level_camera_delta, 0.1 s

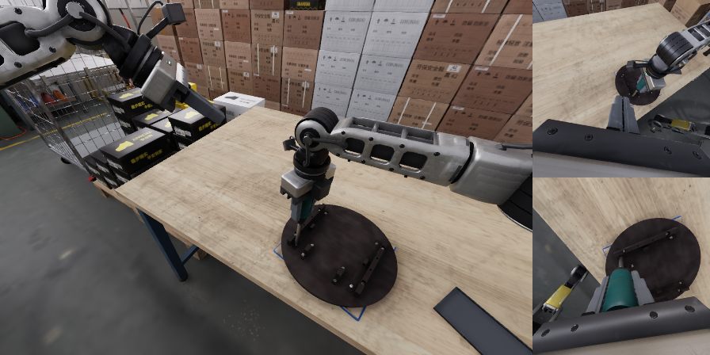R 86 375 327, 0 100 1, 79 0 61, 36. L -94 165 378, 68 71 21, 29 0 -96, 0. Base. Head 11 40. Camera 544, 0 64 77, 100 0 0

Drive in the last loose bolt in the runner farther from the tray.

R500504500500500500490 L500500500500500500505 B500500500
